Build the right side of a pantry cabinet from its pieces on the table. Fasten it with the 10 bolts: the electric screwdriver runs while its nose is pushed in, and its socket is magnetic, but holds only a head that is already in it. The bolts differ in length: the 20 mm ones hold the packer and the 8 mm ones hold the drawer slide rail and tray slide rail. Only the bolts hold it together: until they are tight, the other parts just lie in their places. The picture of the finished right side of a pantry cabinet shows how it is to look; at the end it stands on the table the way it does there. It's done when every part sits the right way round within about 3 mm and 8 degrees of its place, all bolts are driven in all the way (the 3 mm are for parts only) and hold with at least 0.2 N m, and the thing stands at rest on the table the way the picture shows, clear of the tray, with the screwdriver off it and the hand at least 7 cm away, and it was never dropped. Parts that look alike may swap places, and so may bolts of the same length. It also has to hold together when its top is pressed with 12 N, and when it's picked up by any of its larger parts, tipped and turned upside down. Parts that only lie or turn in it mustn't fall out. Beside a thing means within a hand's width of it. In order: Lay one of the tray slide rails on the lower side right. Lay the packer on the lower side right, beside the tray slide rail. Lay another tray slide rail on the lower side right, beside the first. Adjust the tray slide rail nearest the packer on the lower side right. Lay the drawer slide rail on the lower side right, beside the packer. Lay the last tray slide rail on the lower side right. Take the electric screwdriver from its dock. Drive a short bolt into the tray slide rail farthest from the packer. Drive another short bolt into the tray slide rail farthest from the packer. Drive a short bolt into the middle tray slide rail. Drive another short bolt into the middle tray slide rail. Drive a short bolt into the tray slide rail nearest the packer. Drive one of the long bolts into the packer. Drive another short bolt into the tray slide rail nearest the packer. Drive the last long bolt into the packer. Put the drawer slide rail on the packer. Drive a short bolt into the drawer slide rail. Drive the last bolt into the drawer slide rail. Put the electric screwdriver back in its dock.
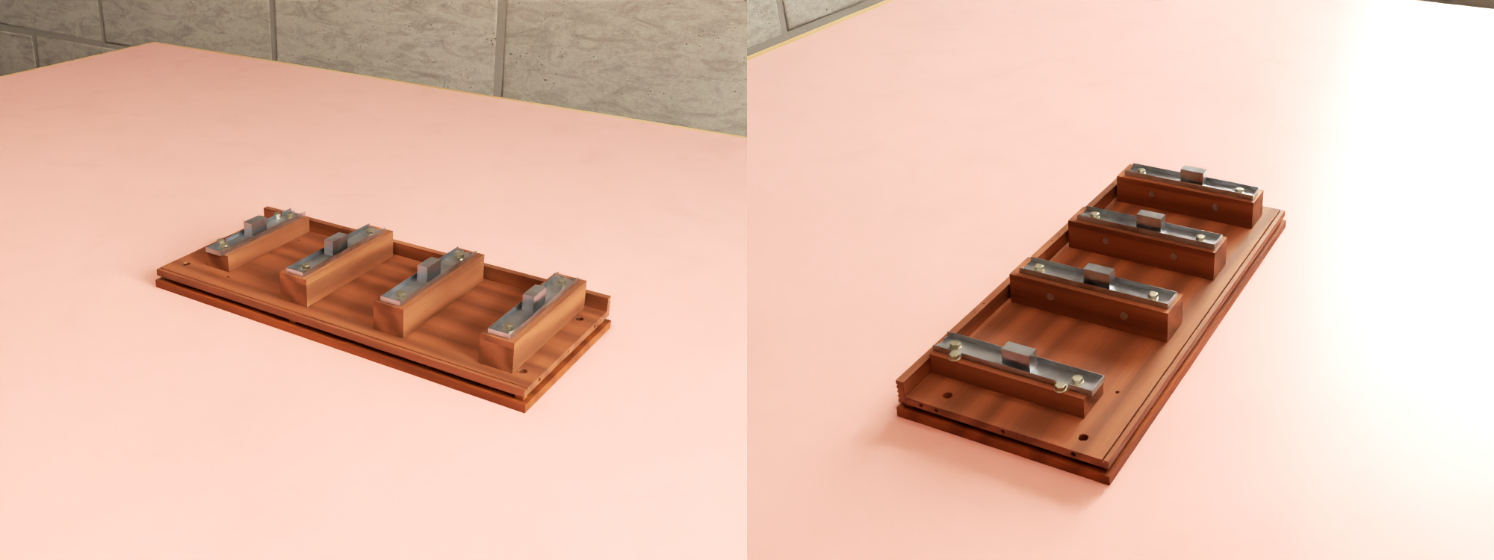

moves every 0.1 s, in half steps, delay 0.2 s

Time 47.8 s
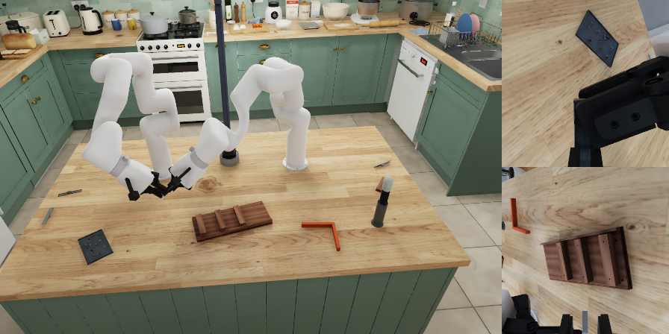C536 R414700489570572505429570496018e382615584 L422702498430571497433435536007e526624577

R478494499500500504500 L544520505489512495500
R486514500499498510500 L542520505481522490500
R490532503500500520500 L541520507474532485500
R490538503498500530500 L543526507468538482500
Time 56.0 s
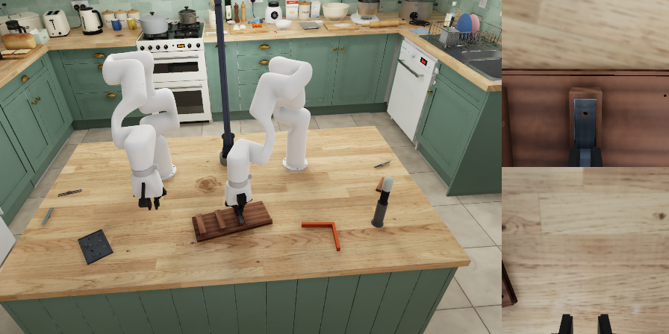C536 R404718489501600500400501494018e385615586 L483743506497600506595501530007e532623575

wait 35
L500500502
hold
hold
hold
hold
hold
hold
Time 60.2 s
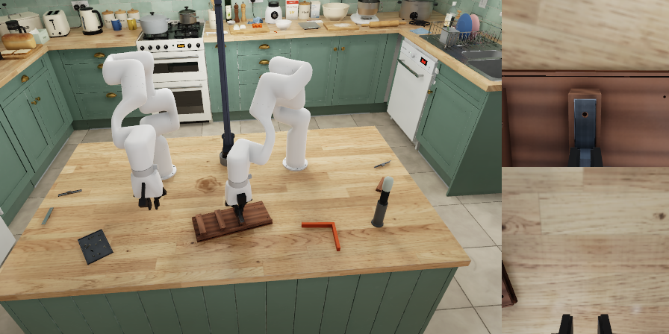C536 R404718489501600500400501494018e385615586 L483743506497600506595501530007e532623575

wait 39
L500502500500500500514
L500502500500500500513
hold
hold
hold
hold
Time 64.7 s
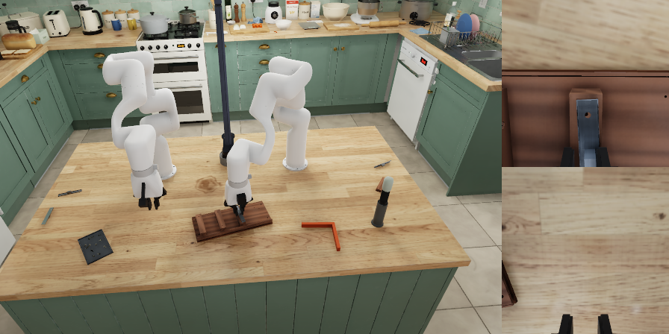C536 R404718489501600500400501494018e385615586 L483743506497600506595501530020e532623575

hold
hold
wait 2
L500492500
L500476502
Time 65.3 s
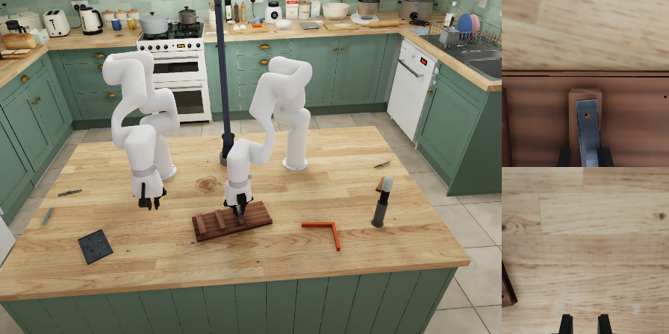C536 R404718489501600500400501494018e385615586 L483743506497600506595501530020e532623575

L508458501500498500524
L524450503500494500500
L554458505500486498500
L584470508502478498500
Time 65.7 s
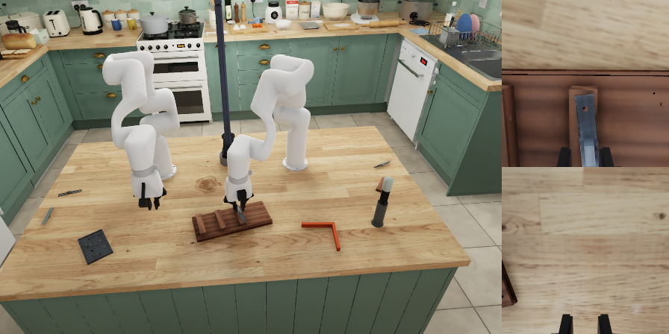C536 R404718489501600500400501494018e385615586 L485736507497600506595501531025e535620579

L603482511502470498500
L609490512502462498500
L607496515502458496500
L611498514500454496500
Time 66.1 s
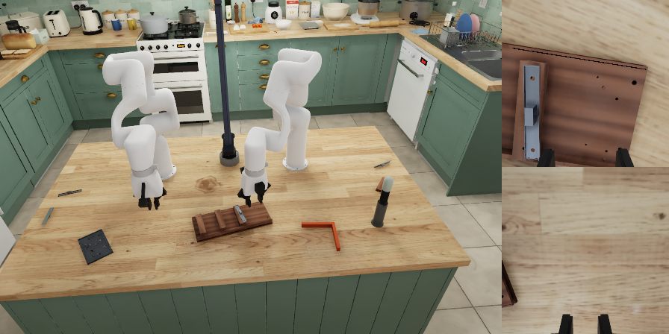C536 R404718489501600500400501494018e385615586 L504732509497600506587500550044e544617587

L613498516500454496500
L613500516502454496500
L617500517502454496500
L613502514500454496500
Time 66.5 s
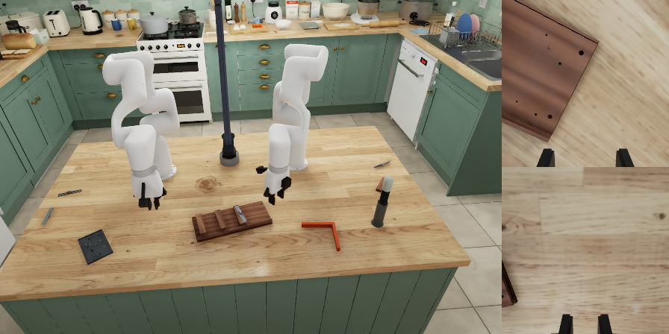C536 R404718489501600500400501494018e385615586 L524731511497600505569498572044e549615594

L615502512500454496500
L611504514502456496500
L611502514502456496500
L611500514500454496500
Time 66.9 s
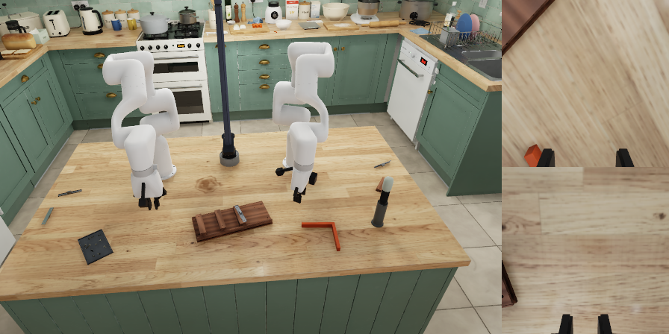C536 R404718489501600500400501494018e385615586 L551732515498600506538496592044e554615601

L610498520500454496500
L612498526500454496500
L608498536500454496500
L607498546500454496500e513502524
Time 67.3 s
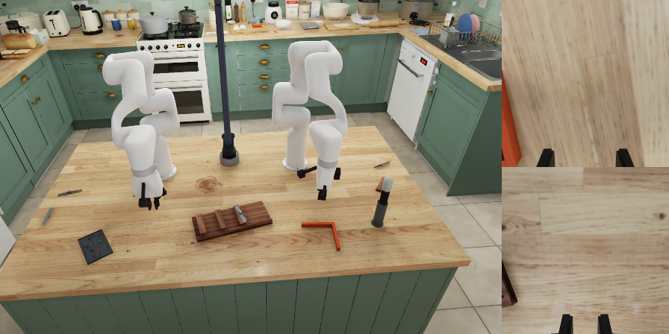C536 R404718489501600500400501494018e385615586 L573732518498600506507495600044e556615603

L598498555500456496500
L595500564500454496500
L590500572500454496500
L581502579500456496500
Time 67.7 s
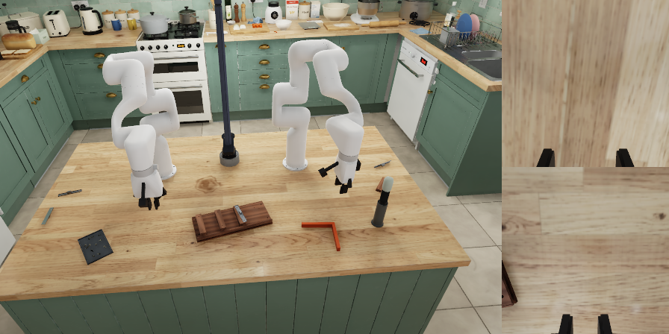C536 R404718489501600500400501494018e385615586 L594731529498600505474495596044e558616609

L574500582500456496500
L576498584499454496500
L574498584499454496500
L572502584498456498500
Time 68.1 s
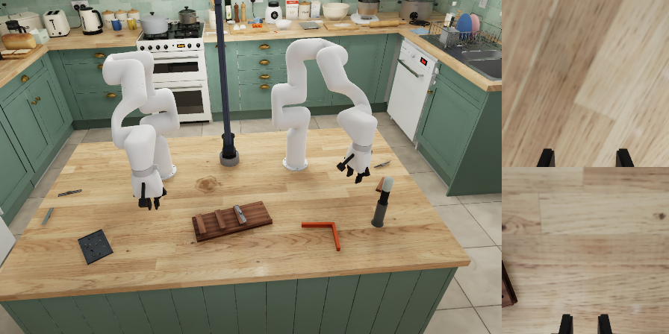C536 R404718489501600500400501494018e385615586 L610731546499600504444496583044e556616616

L572502582498458498500
L571504577499464496500
L562504566499472496500
L543506546498482498500
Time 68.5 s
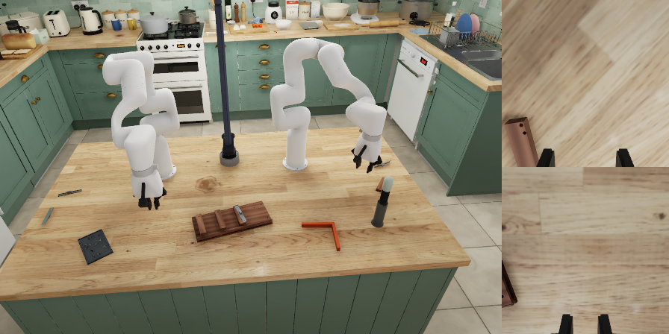C536 R404718489501600500400501494018e385615586 L623732560499600502424498565044e555617619

L525504525498490498500
hold
hold
hold
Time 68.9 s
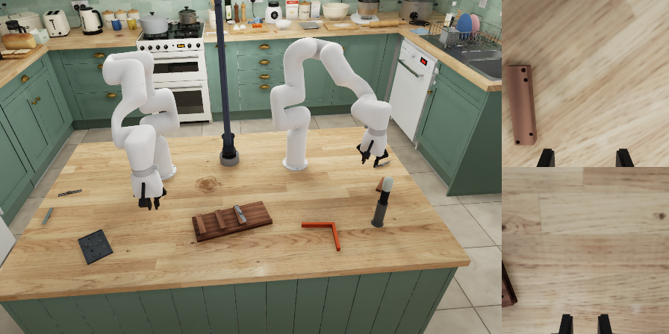C536 R404718490501600500400501494018e385615586 L631733569501600501417500555044e555617617

L500500500
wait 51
L500500500500500500496
L510504497
L527510491
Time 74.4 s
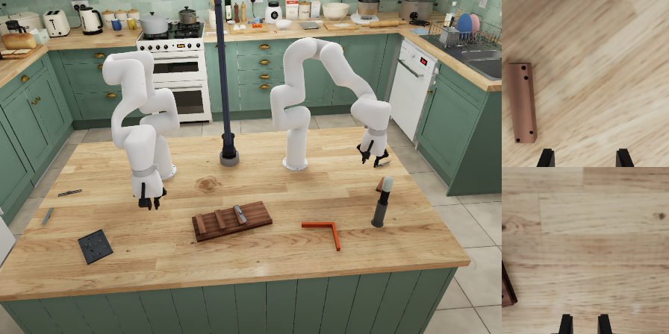C536 R404718489501600500400501494018e385615586 L631733569501600501417500556044e555617617

L551522482500500502506
L569532476
L576540473500502502500
L567542476
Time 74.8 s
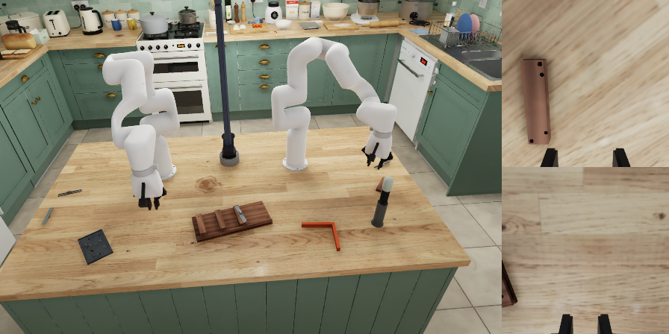C536 R404718489501600500400501494018e385615586 L640737566499600501417499556040e562616601

L542544483
L519540494
L502528500
hold
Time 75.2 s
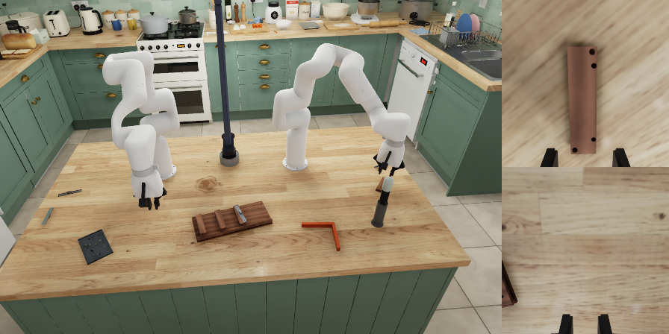C536 R404718490501600500400501494018e385615586 L650744563499600501417498556040e568620581

hold
L500498500
hold
hold
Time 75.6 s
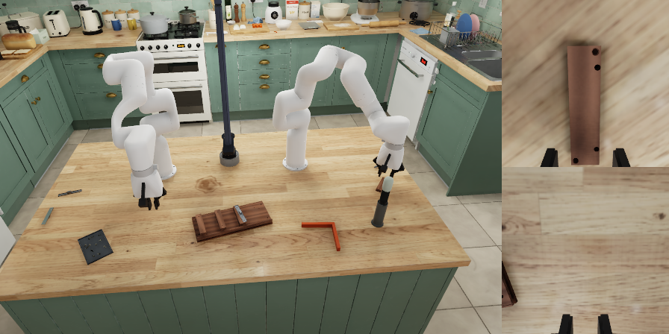C536 R404718489501600500400501494018e385615586 L650747563499600501417499556040e570621578

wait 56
L500502500
L500512498
L500524498
L500528500
L502524502
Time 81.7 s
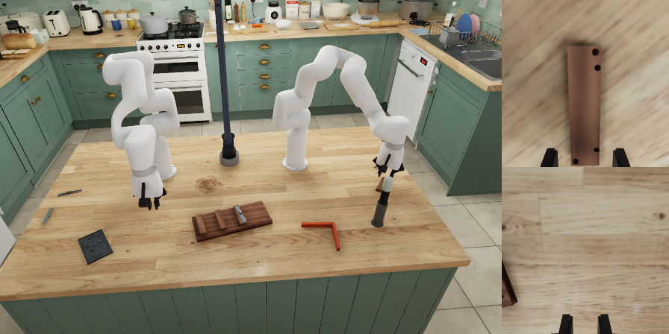C536 R404718489501600500400501494018e385615586 L650747563499600501417499556040e570622577

L500516500
hold
hold
L500500502500500500460
